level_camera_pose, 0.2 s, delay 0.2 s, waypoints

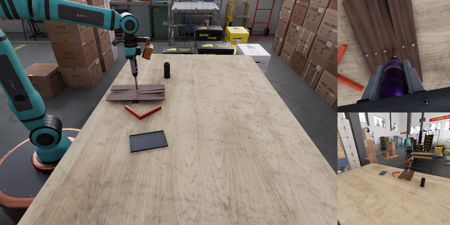R -187 421 993, 1 100 1, -1 -1 100, 33. Base. Camera 572, -1 58 82, 100 1 0
R453605498501600501499499600033 B500500500

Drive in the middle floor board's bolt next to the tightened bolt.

R453605498501600501499499600000 B501499500
